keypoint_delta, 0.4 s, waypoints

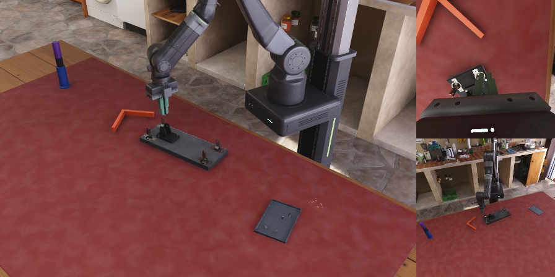R -169 899 1426, 2 100 -3, 81 0 59, 6. Base. Camera 971, 0 59 81, 100 0 0

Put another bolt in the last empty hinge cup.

R500508500506501503496501496 B500500500
